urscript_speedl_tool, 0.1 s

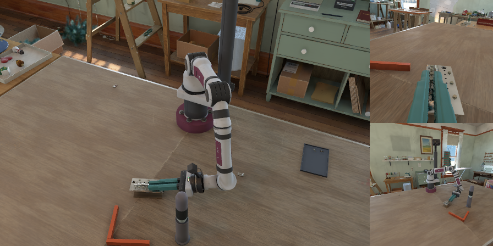R -116 891 684, -98 19 8, 8 1 100, 6. Camera 1718, -1 67 75, 100 1 0

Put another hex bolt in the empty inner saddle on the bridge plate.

speedl(in_tool([0.000, 0.000, 0.000, 0.00, 0.00, 0.00]), a=5)
rq_move(254)
